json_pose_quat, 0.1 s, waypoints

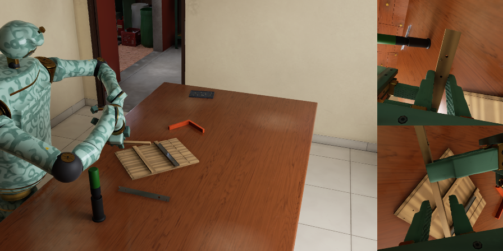R 450 64 148, -1 57 -82, 0 82 57, 28. L 399 75 147, 1 -82 -57, 0 57 -82, 18. Base. Camera 792 -1332 937, -5 89 -45, 100 6 1
{"right": {"position": [0.450, 0.064, 0.148], "rotation": [0.004, 0.004, -0.954, -0.301], "gripper": 0.028}, "left": {"position": [0.399, 0.075, 0.147], "rotation": [0.002, -0.003, 0.885, -0.466], "gripper": 0.018}, "base": [0.000, 0.000, 0.000]}

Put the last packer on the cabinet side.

{"right": {"position": [0.449, 0.035, 0.191], "rotation": [0.002, -0.001, -0.954, -0.301]}, "left": {"position": [0.399, 0.087, 0.141], "rotation": [0.036, 0.076, 0.917, -0.390], "gripper": 0.000}}
